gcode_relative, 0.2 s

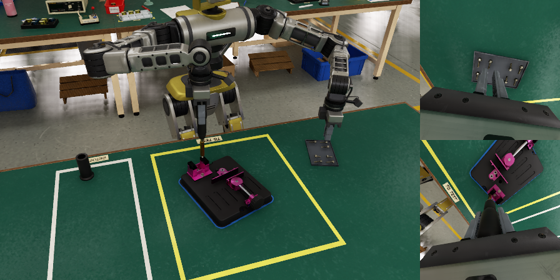R 382 -210 234, 0 0 -100, 92 -38 0, 34. L 464 259 63, 0 1 -100, 85 -53 0, 12. Base. Camera 1231 -603 841, -72 36 -60, 45 89 0

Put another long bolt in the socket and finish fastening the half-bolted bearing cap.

T1 G91 G1 X0.1 Y-0.1 Z-2.1 A0.0 B0.0 C0.0 S24.3
T2 G91 G1 X-0.8 Y0.4 Z-6.1 A0.0 B0.0 C-0.5 S12.3
